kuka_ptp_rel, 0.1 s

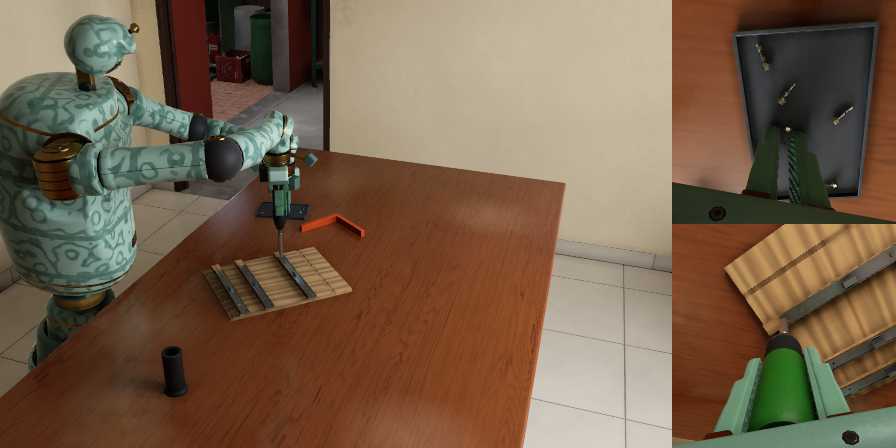R joints 106 7 -98 79 126 -100 102, 521 12 162, 1 0 -100, 1 -100 0, 34. L joints 60 42 -55 85 97 -112 39, 542 299 15, 0 0 -100, 51 86 0, 10. Torso joints 261. Base. Camera 504 -1623 937, 9 89 -45, 100 -10 1

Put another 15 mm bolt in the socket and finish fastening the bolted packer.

R: PTP_REL {A1 -0.07, A2 0.03, A3 -0.03, A4 0.06, A5 -0.11, A6 0.08, A7 0.01}
R: GRIP(0.0)
L: GRIP(9.9)
